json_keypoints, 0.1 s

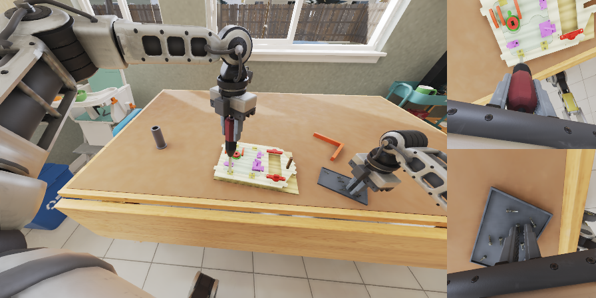R 539 -294 15, 0 0 -100, -93 -38 0, 10. L 454 124 207, 1 -1 -100, -42 -91 1, 34. Base. Head 20 42. Camera 119 28 460, 70 25 -67, 34 -94 0
{"right": {"points": [538.4, -294.1, 135.0, 552.7, -288.2, 15.0, 524.5, -299.7, 15.0]}, "left": {"points": [453.4, 125.7, 326.5, 442.7, 99.7, 206.7, 465.5, 148.9, 206.3]}, "base": [0.0, 0.0, 0.000], "head": [0.342, 0.732]}

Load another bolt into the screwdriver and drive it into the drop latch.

{"right": {"points": [538.1, -294.3, 133.8, 547.8, -290.2, 13.8, 528.9, -298.0, 13.8]}, "left": {"points": [453.4, 125.5, 328.0, 449.9, 114.9, 208.1, 458.5, 133.5, 207.9]}, "base": [0.0, 0.1, 0.000]}
